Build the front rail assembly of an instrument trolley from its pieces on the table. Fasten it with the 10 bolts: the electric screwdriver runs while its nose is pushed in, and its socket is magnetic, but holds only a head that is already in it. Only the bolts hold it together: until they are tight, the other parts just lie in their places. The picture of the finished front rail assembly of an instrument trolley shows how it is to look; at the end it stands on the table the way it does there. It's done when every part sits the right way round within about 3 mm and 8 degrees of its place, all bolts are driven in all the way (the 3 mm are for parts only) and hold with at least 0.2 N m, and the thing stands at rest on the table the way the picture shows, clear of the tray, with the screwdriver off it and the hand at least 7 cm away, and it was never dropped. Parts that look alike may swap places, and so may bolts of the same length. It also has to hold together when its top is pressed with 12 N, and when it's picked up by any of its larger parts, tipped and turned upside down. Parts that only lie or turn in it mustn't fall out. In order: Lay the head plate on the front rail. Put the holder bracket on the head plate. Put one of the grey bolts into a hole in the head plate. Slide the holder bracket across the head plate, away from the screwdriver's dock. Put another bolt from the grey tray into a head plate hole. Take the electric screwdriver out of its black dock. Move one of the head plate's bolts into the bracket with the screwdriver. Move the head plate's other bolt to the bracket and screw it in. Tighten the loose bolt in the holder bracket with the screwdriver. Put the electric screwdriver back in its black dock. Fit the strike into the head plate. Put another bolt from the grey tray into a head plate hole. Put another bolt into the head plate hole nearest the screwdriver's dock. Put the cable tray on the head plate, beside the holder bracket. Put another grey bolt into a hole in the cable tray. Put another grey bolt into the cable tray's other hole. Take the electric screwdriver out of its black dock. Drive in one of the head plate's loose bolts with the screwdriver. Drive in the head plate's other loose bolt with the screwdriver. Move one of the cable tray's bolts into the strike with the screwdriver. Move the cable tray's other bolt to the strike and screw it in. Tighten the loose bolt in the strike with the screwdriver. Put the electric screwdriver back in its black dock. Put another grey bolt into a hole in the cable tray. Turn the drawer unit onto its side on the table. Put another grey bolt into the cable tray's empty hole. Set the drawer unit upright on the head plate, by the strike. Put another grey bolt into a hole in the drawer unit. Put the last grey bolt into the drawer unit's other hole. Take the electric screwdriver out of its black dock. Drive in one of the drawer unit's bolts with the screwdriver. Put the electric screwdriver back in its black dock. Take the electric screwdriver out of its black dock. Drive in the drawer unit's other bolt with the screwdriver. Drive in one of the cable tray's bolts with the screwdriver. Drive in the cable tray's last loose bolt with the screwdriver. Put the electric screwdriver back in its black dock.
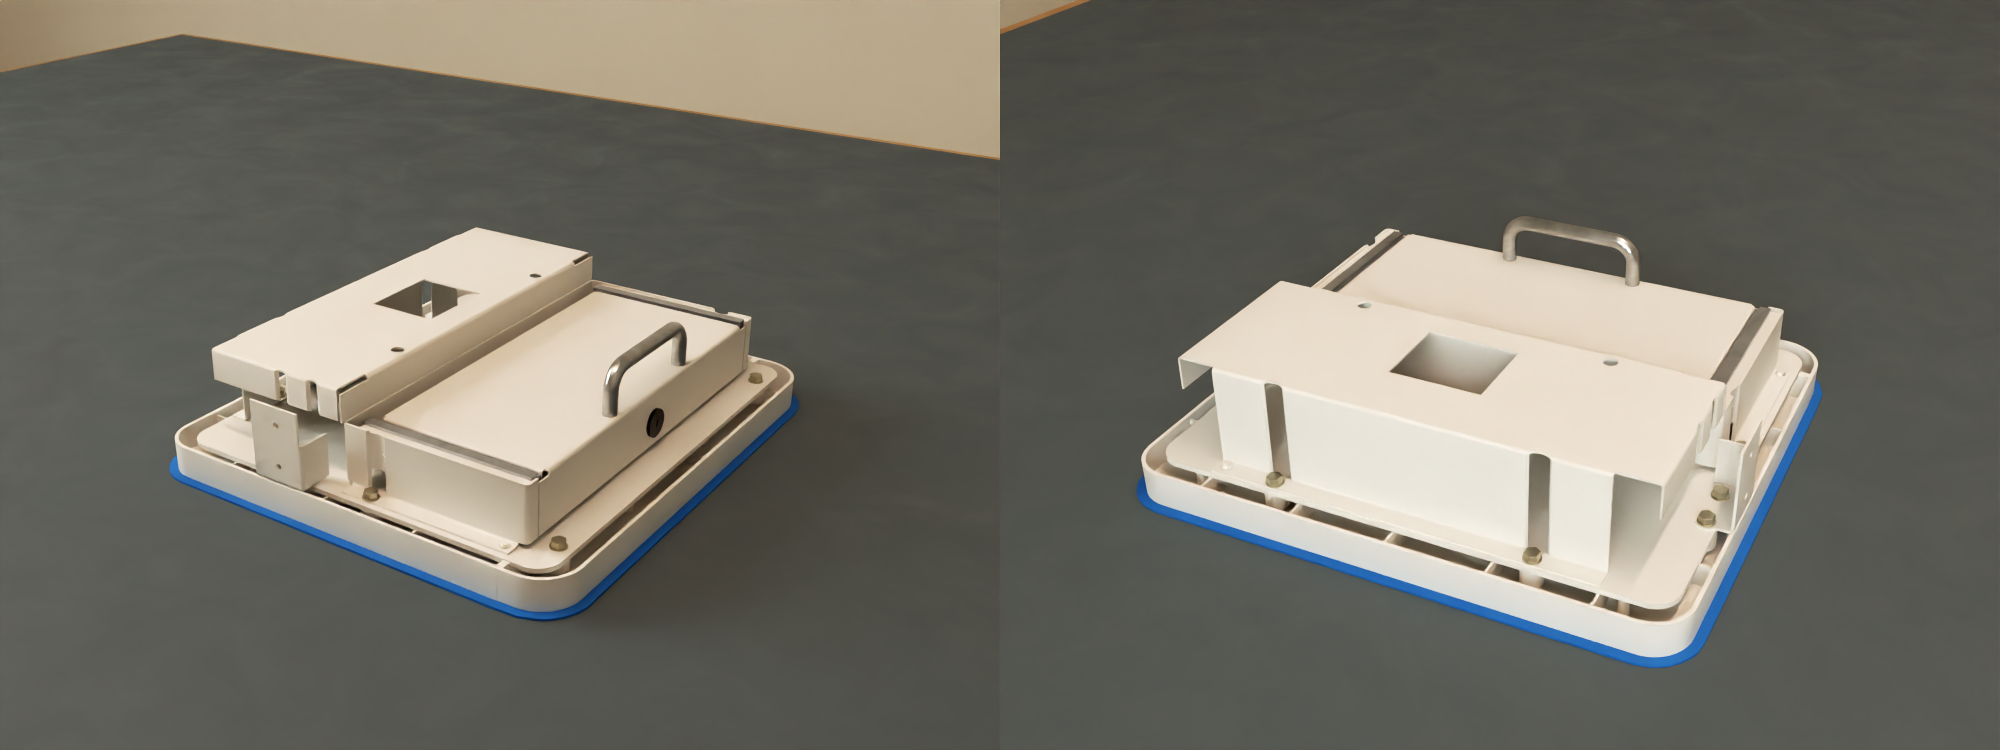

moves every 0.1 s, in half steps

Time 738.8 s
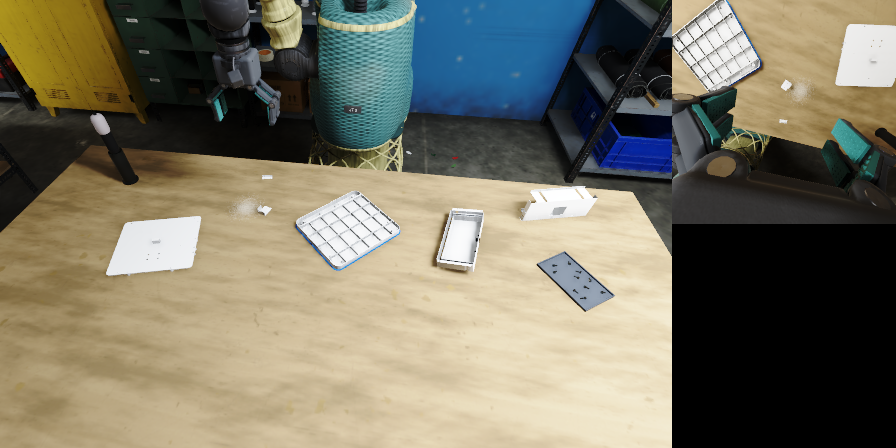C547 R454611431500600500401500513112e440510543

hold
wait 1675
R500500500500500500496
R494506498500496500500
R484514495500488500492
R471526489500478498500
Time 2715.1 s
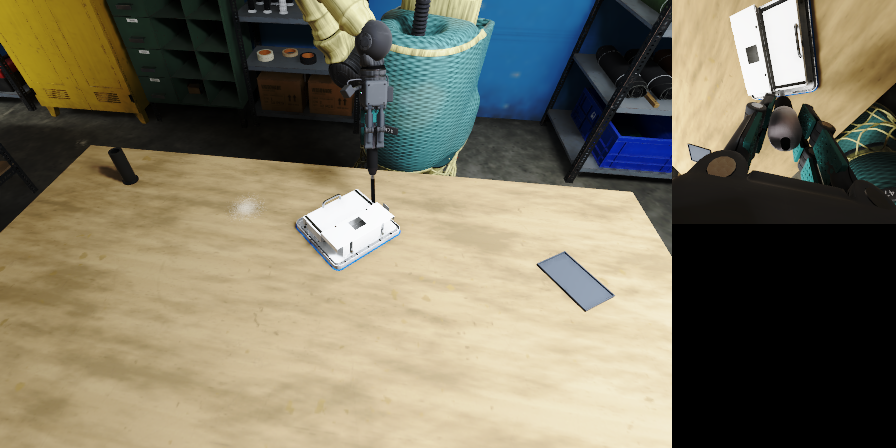C547 R527638450503594466481534592032e455530550

R500502500499466512500e465524484
R500500500499468512500
R500500502499468512500
R500500502497466512500
R500500500497466512500e474520489
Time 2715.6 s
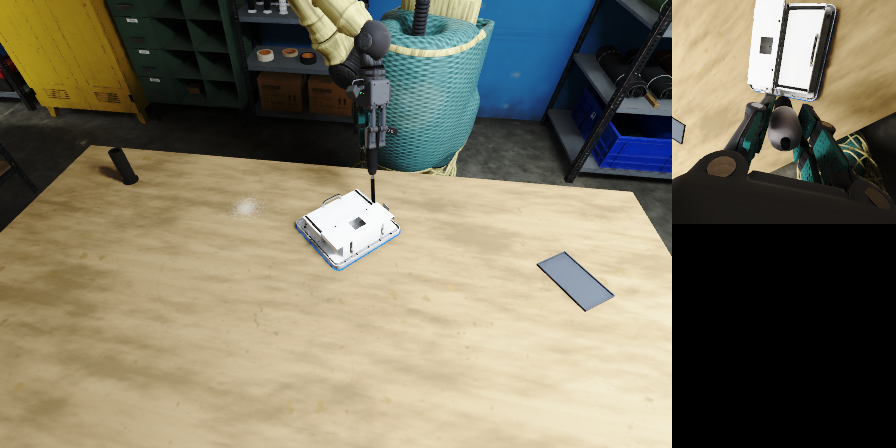C547 R527638450503593464450532580032e448535548

R500500500499470512500
R500500498500480506500
hold
hold
hold
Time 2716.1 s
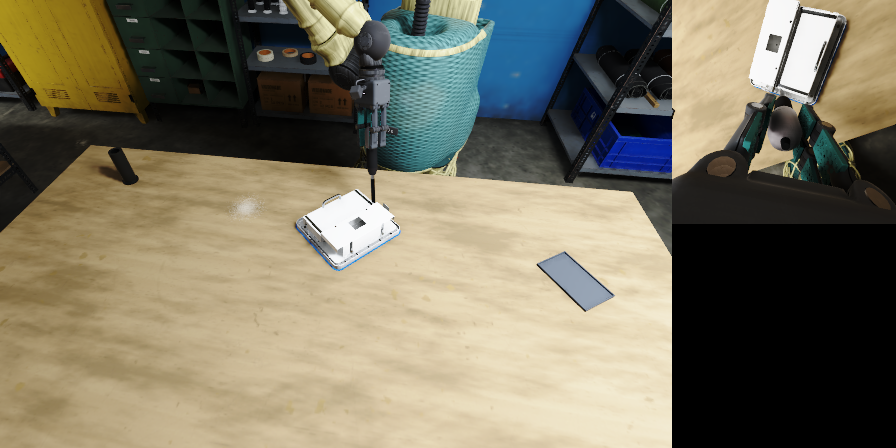C547 R527638450503593464439530574032e444537546

hold
hold
hold
hold
hold
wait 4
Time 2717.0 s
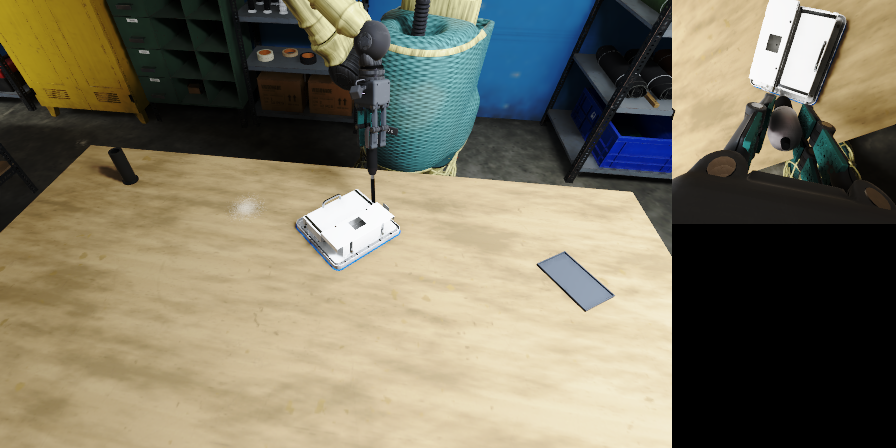C547 R527638450503593464440531574032e445537546

hold
hold
hold
hold
hold
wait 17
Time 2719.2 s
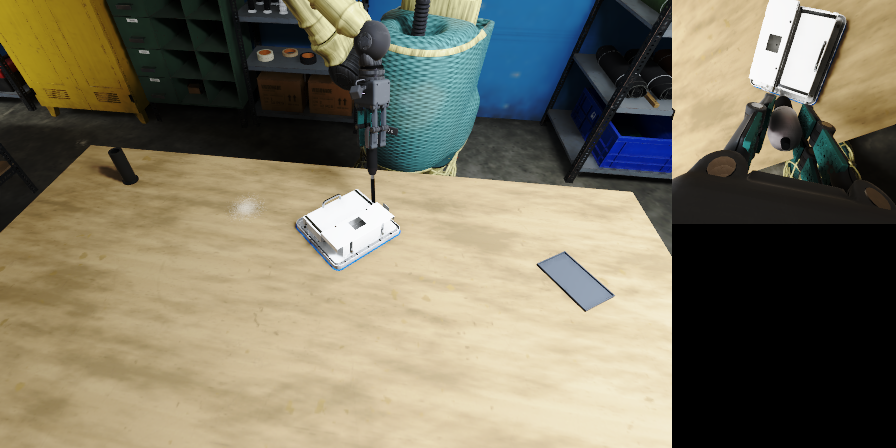C547 R527638450503593464440531574032e445537546

hold
hold
hold
hold
hold
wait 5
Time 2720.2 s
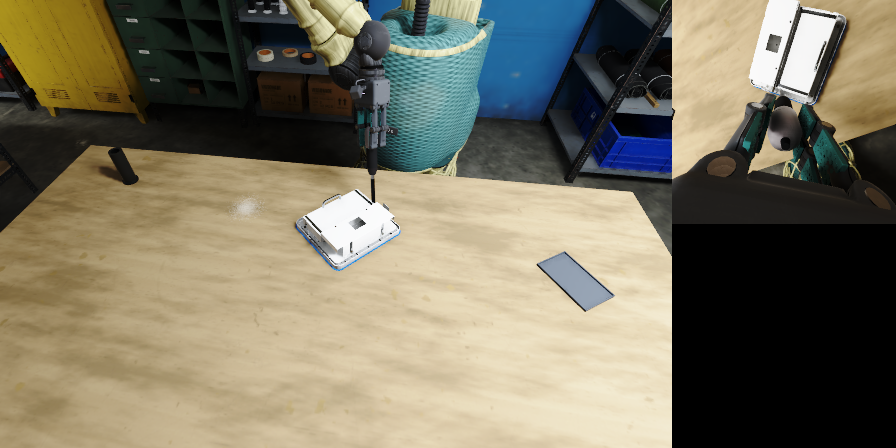C547 R527638450503593464440531574032e445537546

hold
hold
hold
hold
hold
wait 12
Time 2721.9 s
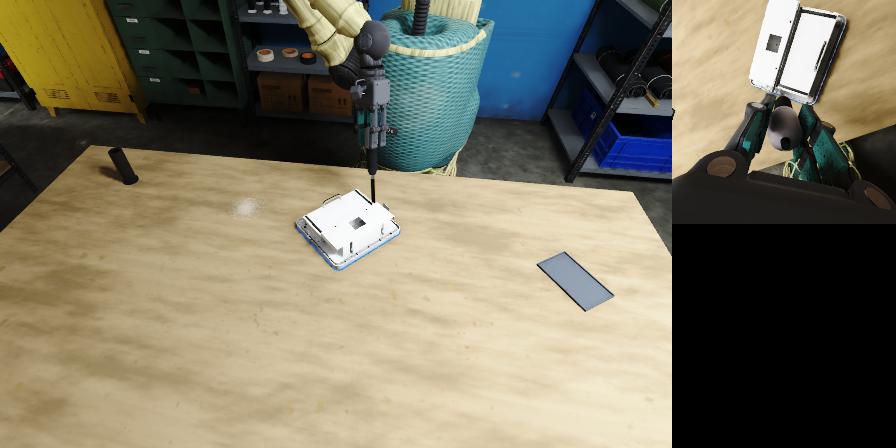C547 R527638450503593464440531574032e445537546

hold
hold
hold
hold
hold
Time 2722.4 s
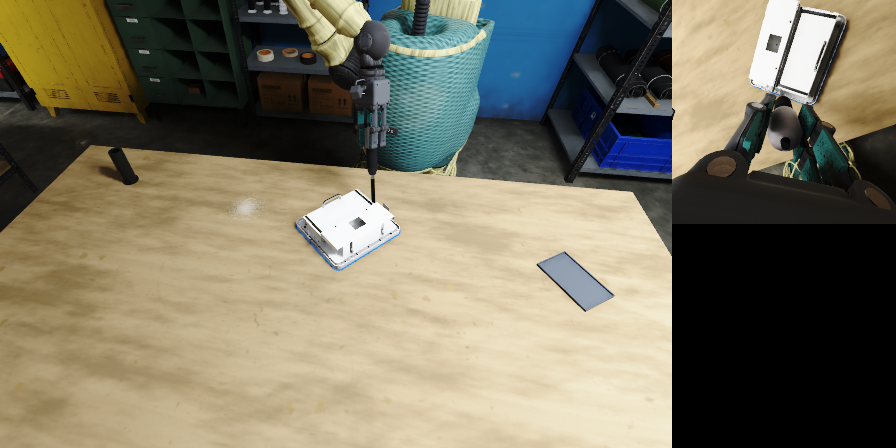C547 R527638450503593464440531574032e445537546

hold
hold
hold
hold
hold
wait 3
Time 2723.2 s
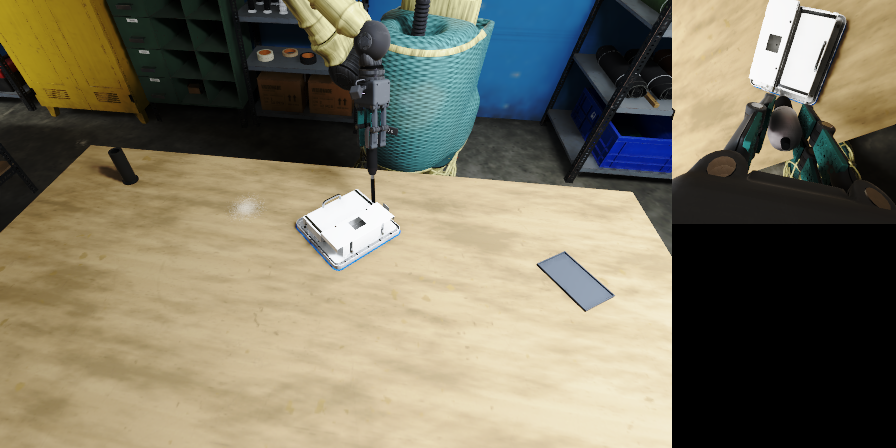C547 R527638450503593464440531574032e445537546

hold
hold
hold
hold
hold
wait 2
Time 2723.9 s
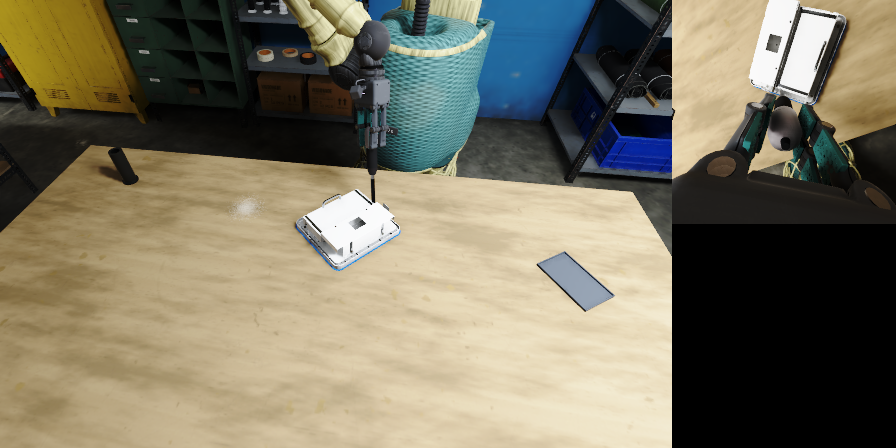C547 R527638450503593464440531574032e445537546

hold
hold
hold
hold
hold
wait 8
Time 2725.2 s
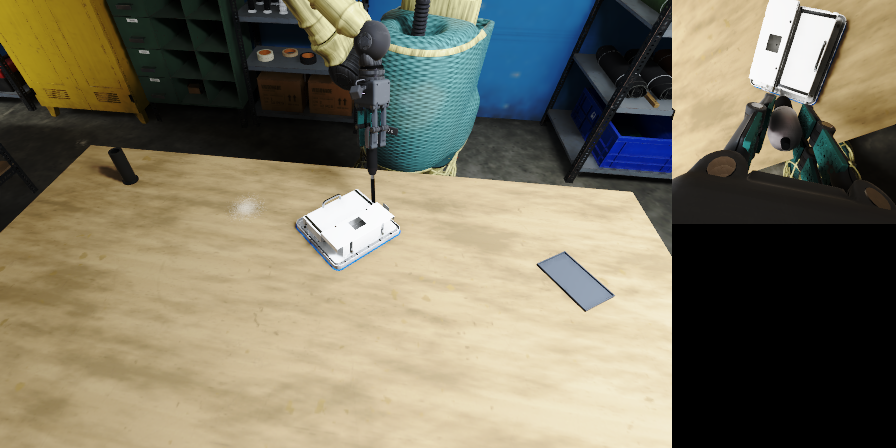C547 R527638450503593464440531574032e445537546

hold
hold
hold
hold
hold
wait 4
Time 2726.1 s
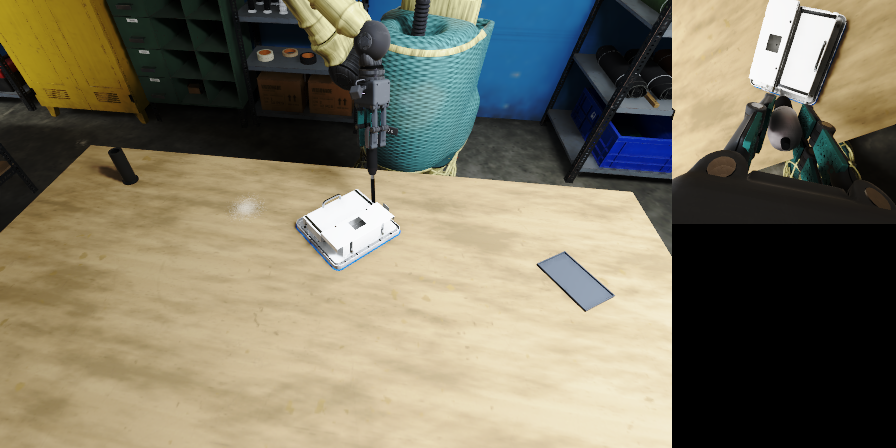C547 R527638450503593464440531574032e445537546

R500498502
R500494504
R502488502504504500500
R504486496506512500500
R507490486508522498500
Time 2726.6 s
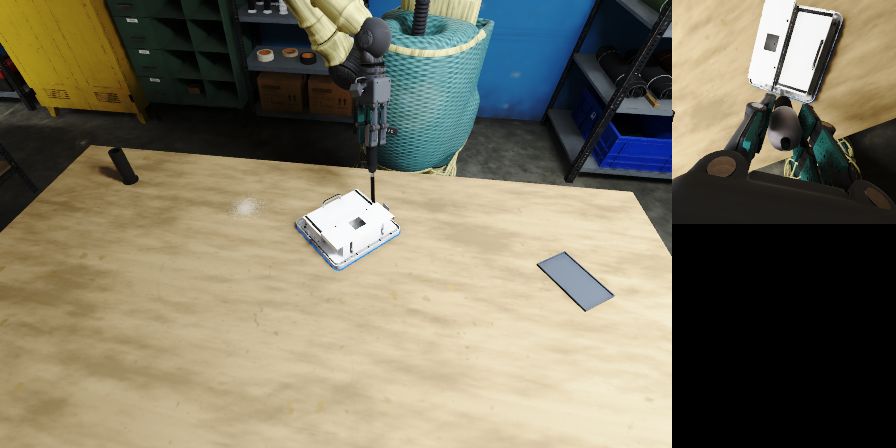C547 R527636450502594467443528577032e446536546

R507492478510528498500e531486471
R507490476514530497500
R505490476514532497500
R505488476512534499500
R505486476510532500500
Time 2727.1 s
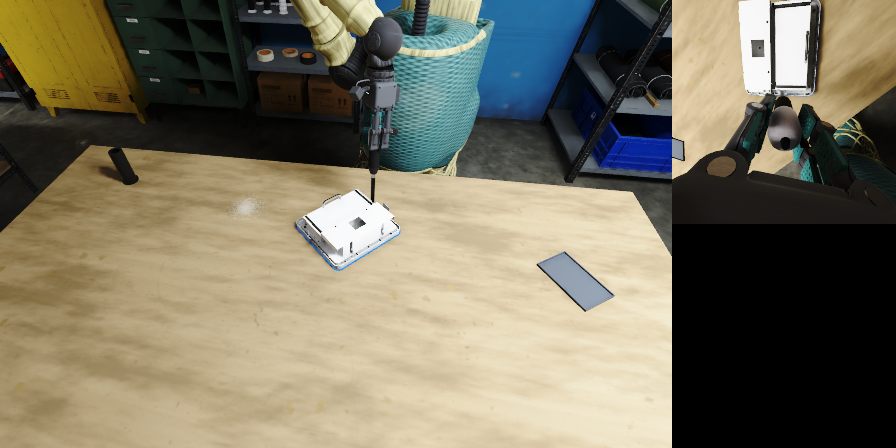C547 R529634444497598480468518593032e455533538

R505488476512532501500e537488472
R505490476512532499500
R505490476512532499500
R505490476512532499500
R507490476512532501500
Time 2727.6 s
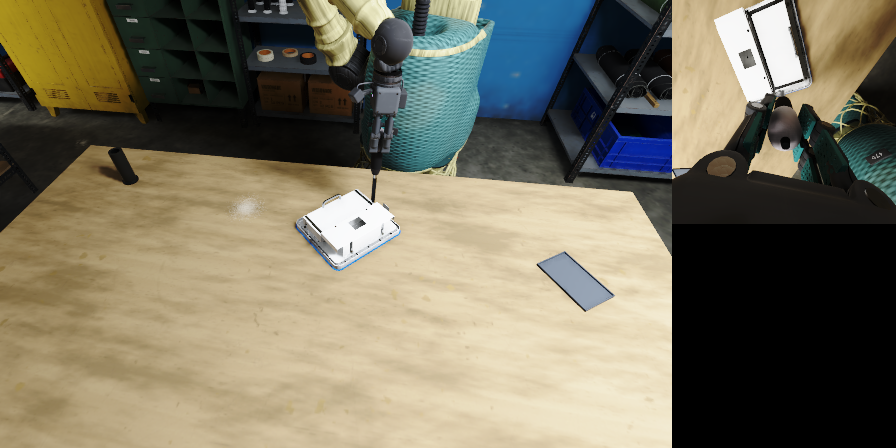C547 R530631438495600494498506600032e464530530

R507484476512530499500e527498471
R507466482508518498500
R500460492502508500500
R496484506
R495514514
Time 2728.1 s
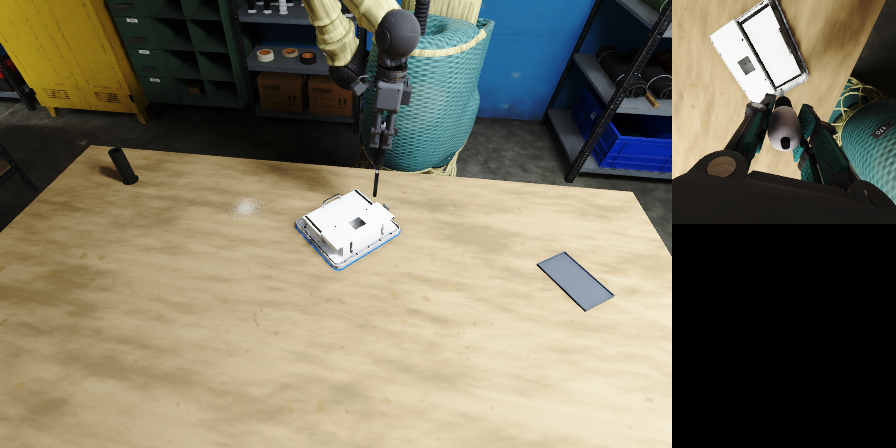C547 R531626435495600500514500599032e469529528

R496526510e490506496
R498522504
R500512500
R502502500502500500500
hold
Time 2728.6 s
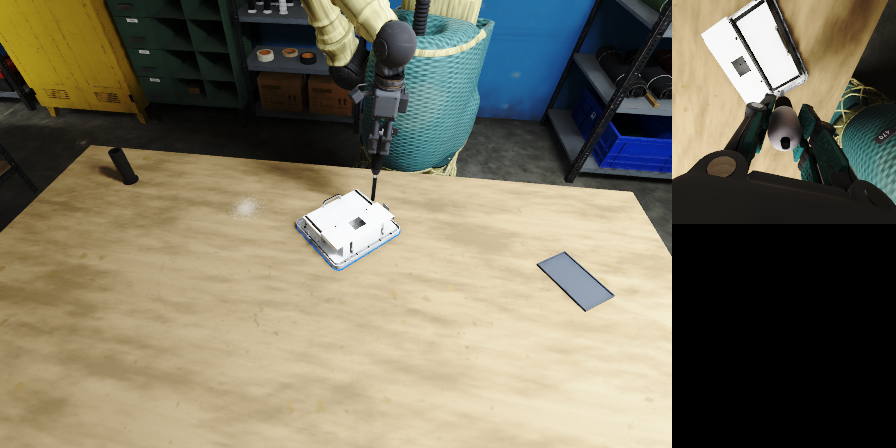C547 R530630436495600501513500599032e468530527

R500498500
hold
hold
hold
hold
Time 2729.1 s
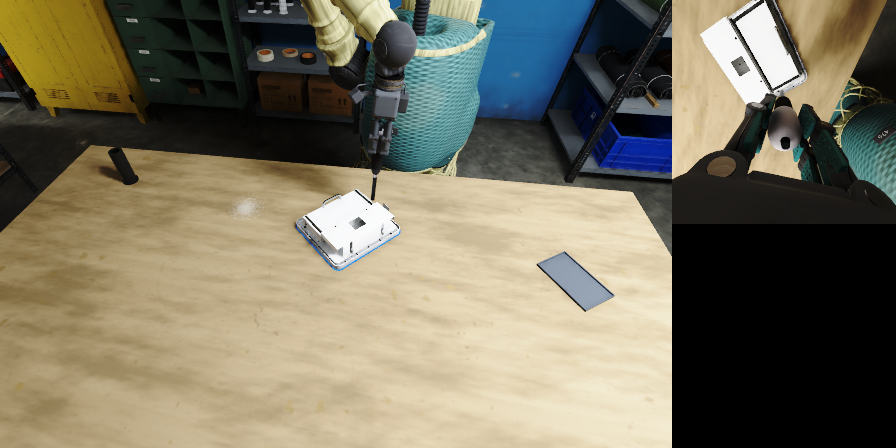C547 R530631436495600501513499599032e468530527

hold
hold
hold
hold
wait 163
R504502494
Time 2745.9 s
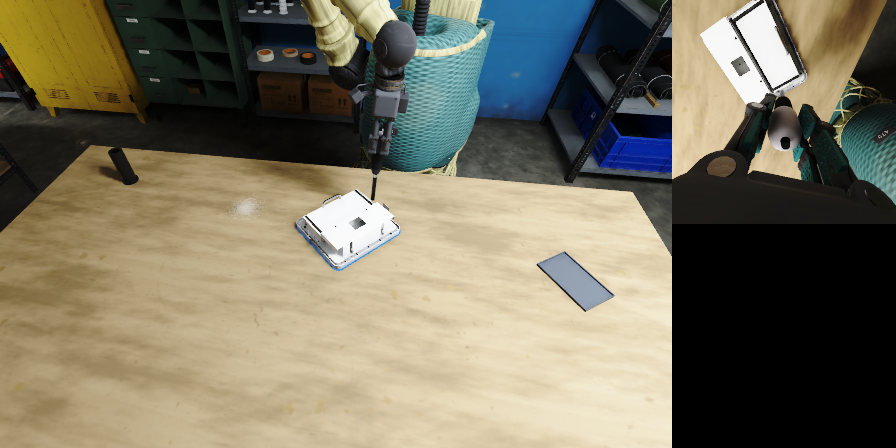C547 R530631436495600501513499599032e468530527

R507508488
R507512488
R504512492
R500508496
R498506498
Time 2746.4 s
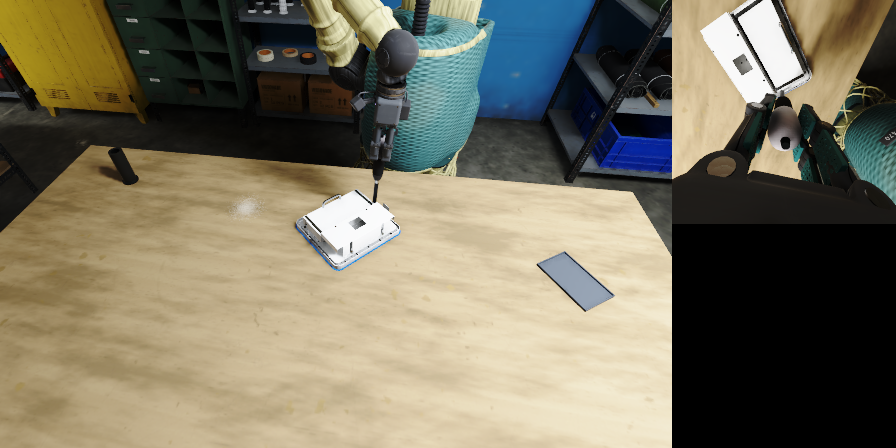C547 R531634433495600501513499599032e470531523

hold
hold
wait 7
R502500498
R502502496
hold
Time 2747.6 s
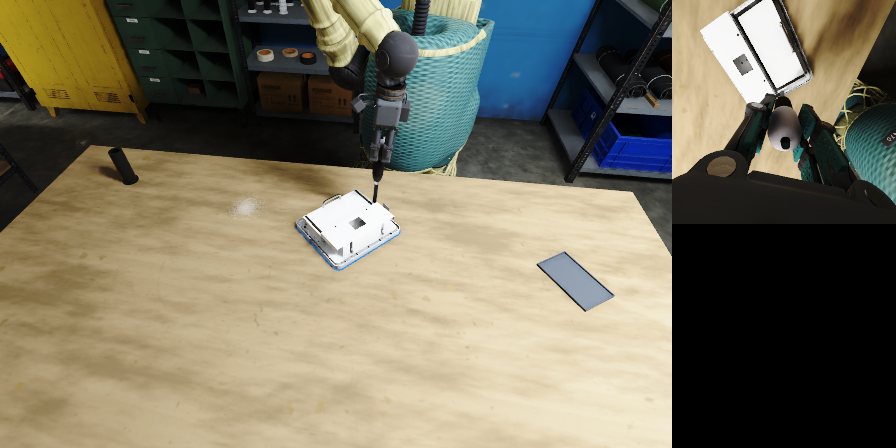C547 R531634433495600501513499599032e470531523

R500502500
hold
R500502500500492500500
R500502500500478500500e476514495
R500502500500468500500
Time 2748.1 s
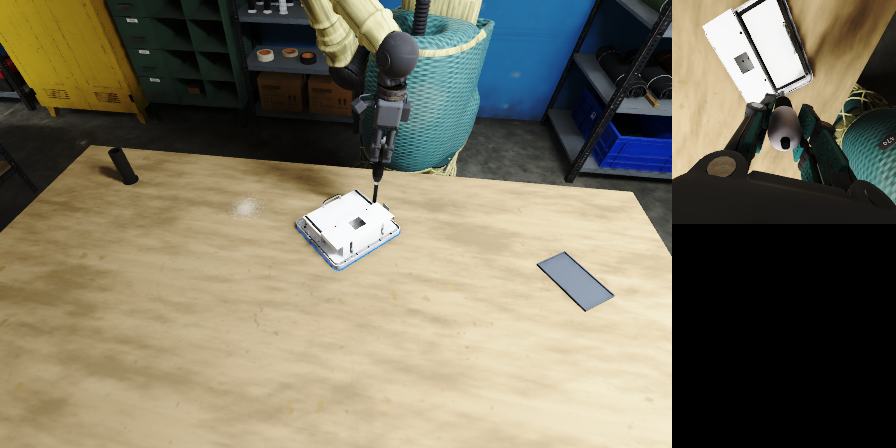C547 R531635433494600501506499600032e468532522

R498500500500466498500
R500500500500464498500
R500500500500464500500e468518491
R500500502498464500500
R498500502500466498500
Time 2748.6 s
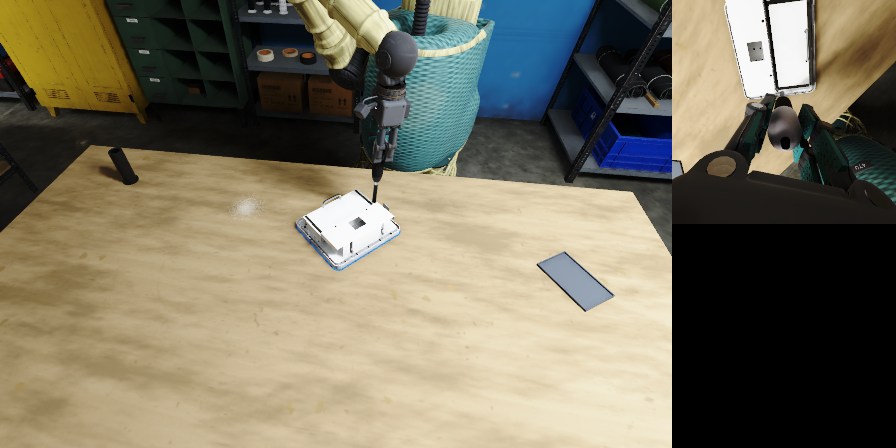C547 R531635433494600499473499596032e461536520

R498500502500466498500e468522493
R500498500500464500500
R500496500500464500500
R500496500500466500500e472520491
R498500500500474500500
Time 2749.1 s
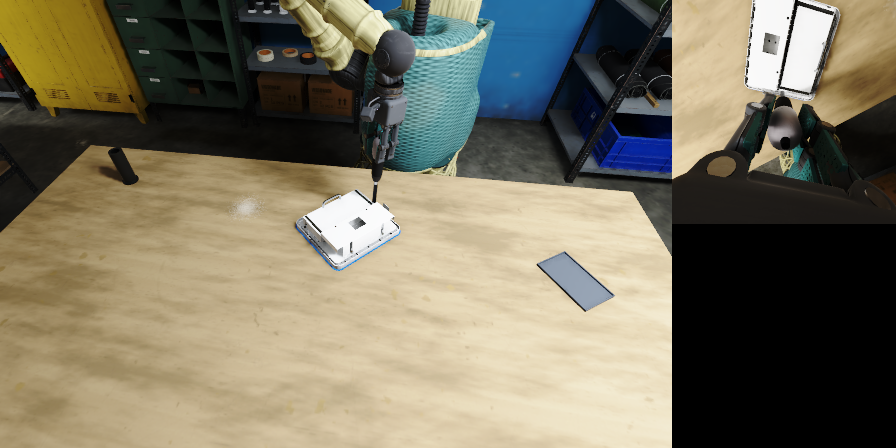C547 R530635433495600498443499582032e453542518

hold
R500500500
hold
hold
hold
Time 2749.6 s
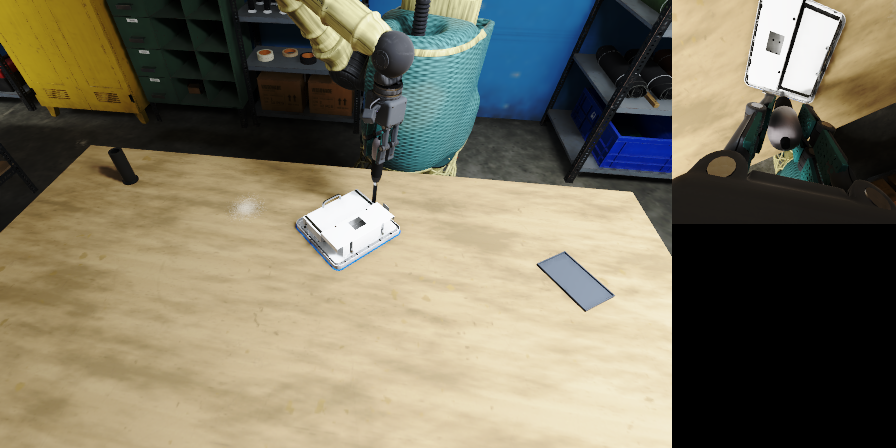C547 R530635433496600498438499579032e452543517

hold
R502498500
hold
hold
hold
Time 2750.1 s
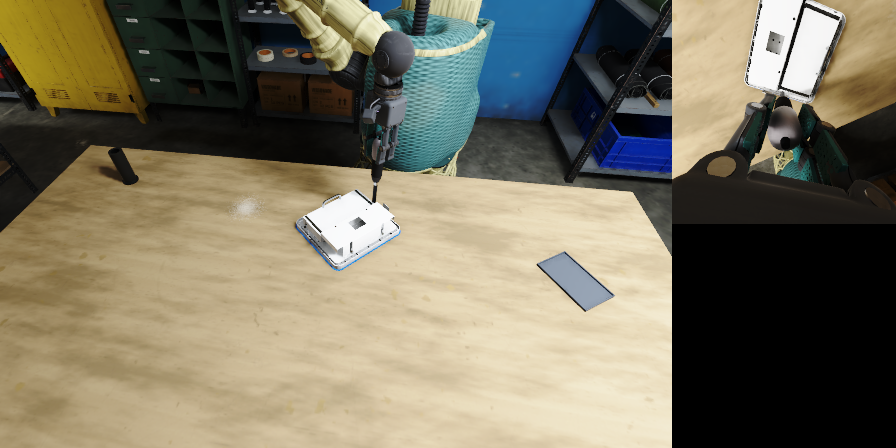C547 R530635433496600498439499579032e452543517

hold
hold
hold
hold
hold
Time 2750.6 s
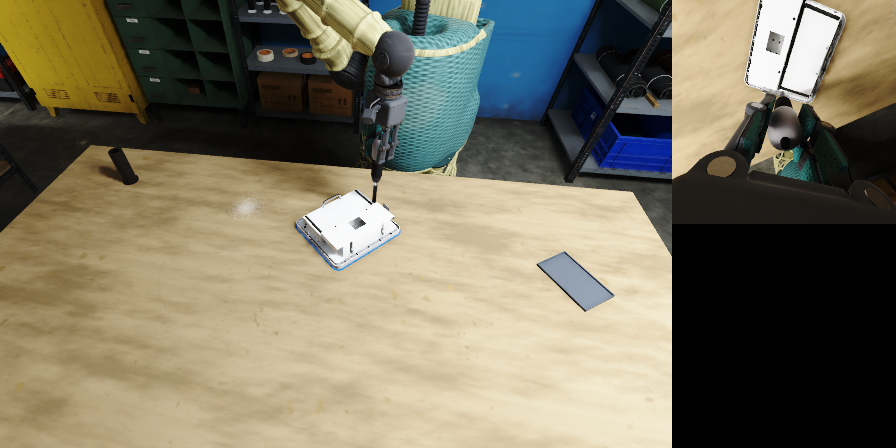C547 R530635433496600498439499579032e452543517

hold
hold
hold
hold
hold
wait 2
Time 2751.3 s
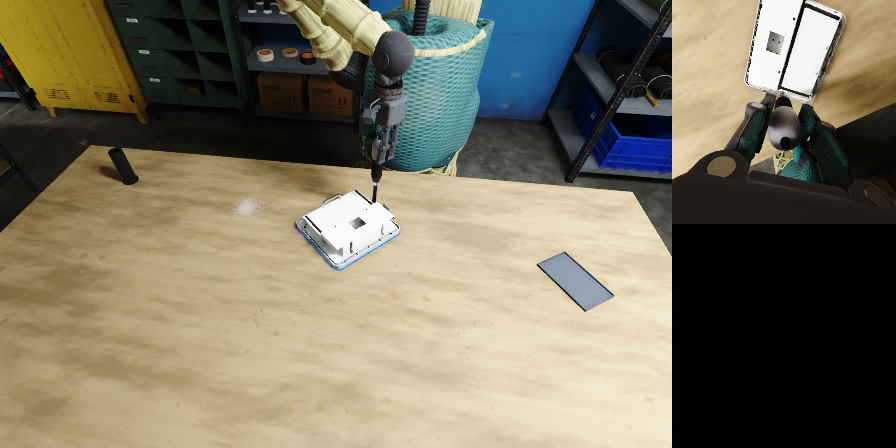C547 R530635433496600498439499579032e452543517

hold
hold
hold
hold
hold
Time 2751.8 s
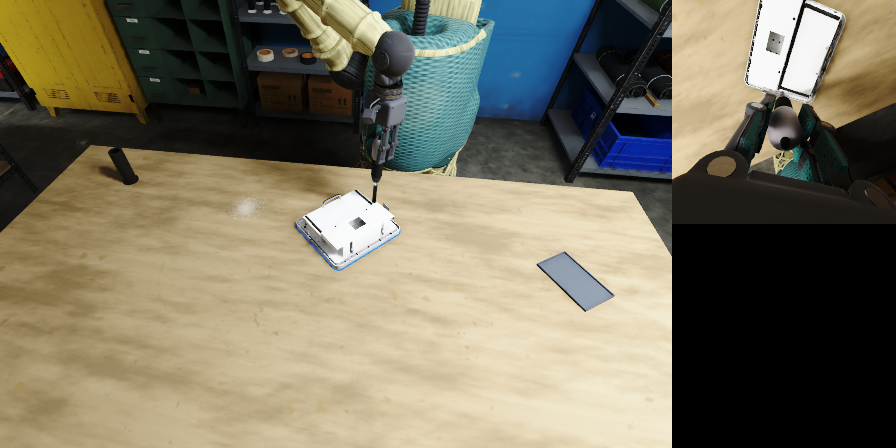C547 R530635433496600498439499579032e452543517

hold
hold
hold
hold
hold
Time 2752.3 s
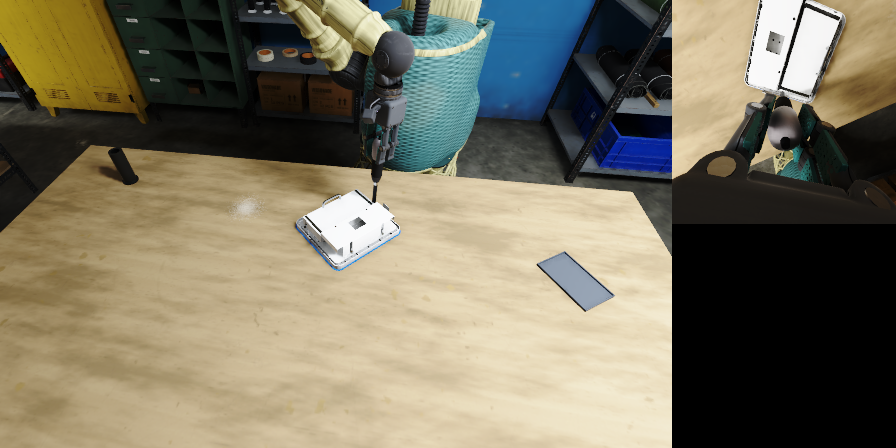C547 R530635433496600498439499579032e452543517

hold
hold
hold
hold
hold
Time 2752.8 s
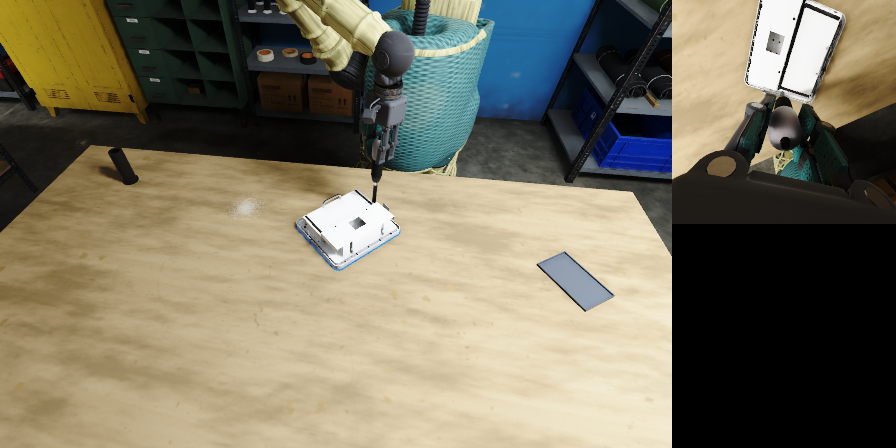C547 R530635433496600498439499579032e452543517

hold
hold
hold
hold
hold
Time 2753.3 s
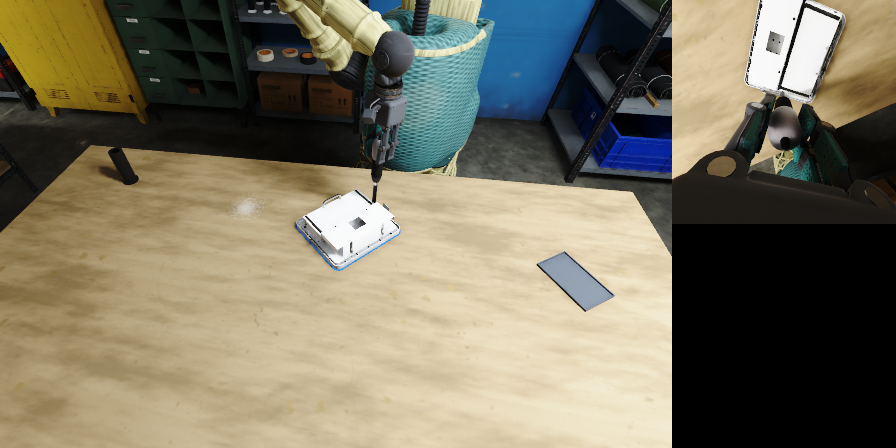C547 R530635433496600498439499579032e452543517

hold
hold
hold
hold
hold
hold
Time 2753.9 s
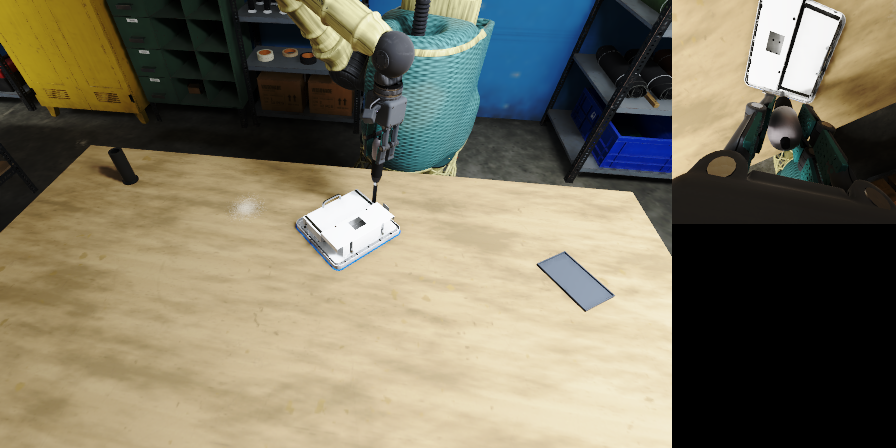C547 R530635433496600498439499579032e452543517

hold
hold
hold
hold
hold
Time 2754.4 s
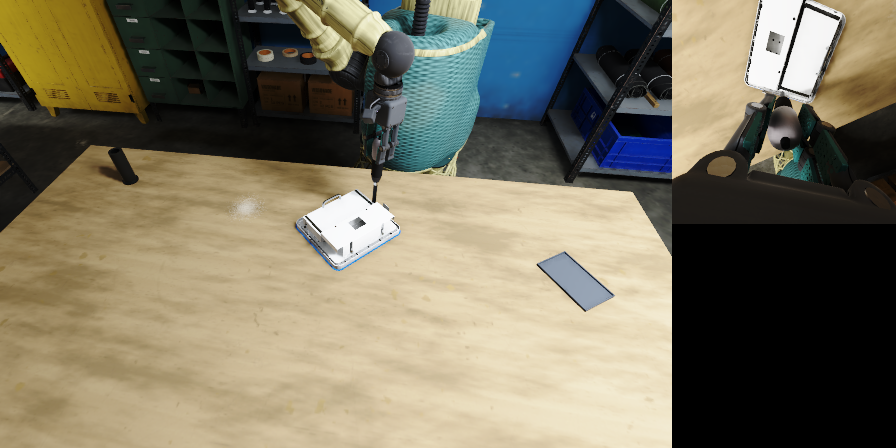C547 R530635433496600498439499579032e452543517

hold
hold
hold
hold
hold
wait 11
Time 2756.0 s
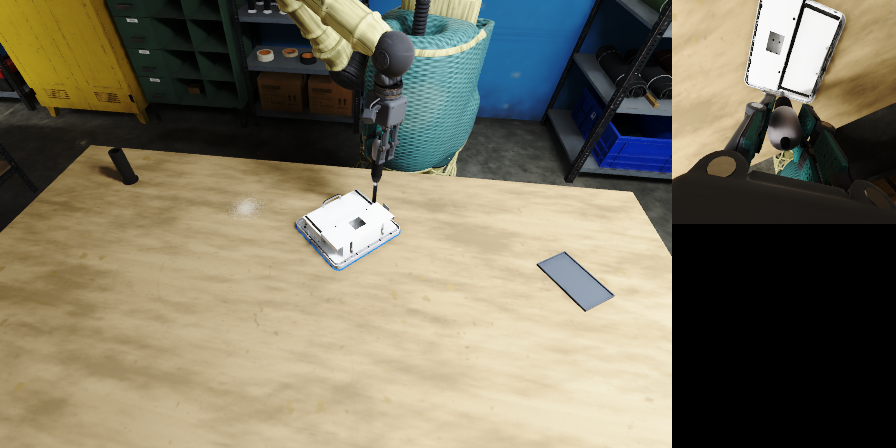C547 R530635433496600498439499579032e452543517

hold
hold
hold
hold
hold
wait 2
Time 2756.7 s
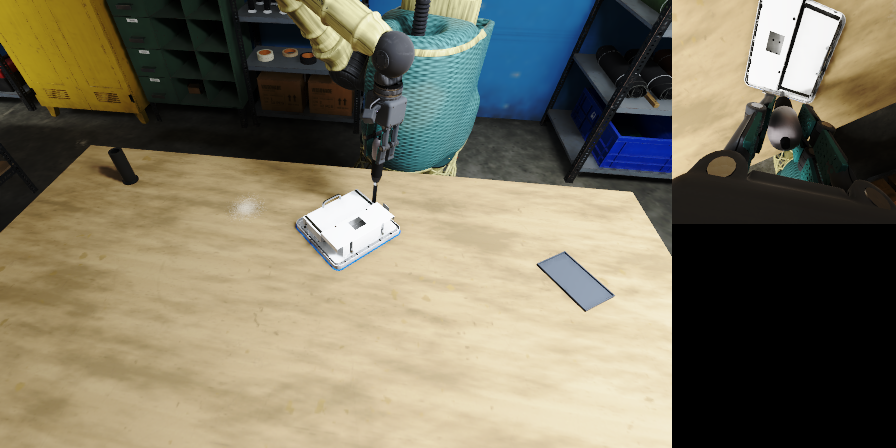C547 R530635433496600498439499579032e452543517

hold
hold
hold
hold
hold
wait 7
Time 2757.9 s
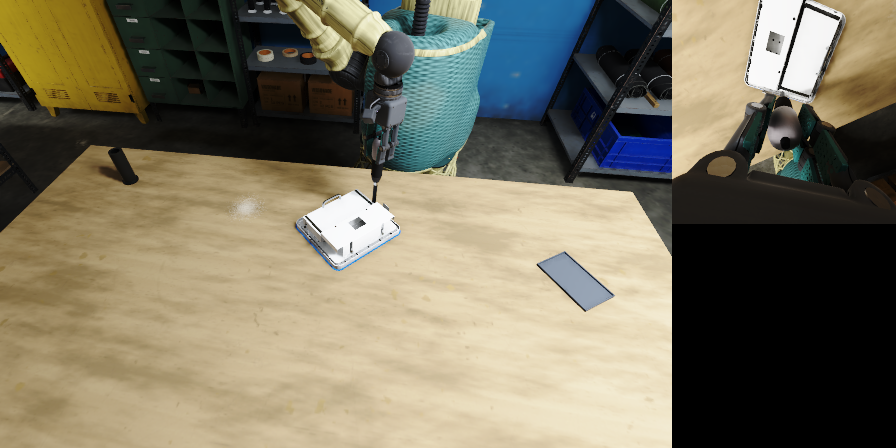C547 R530635433496600498439499579032e452543517

hold
hold
hold
hold
hold
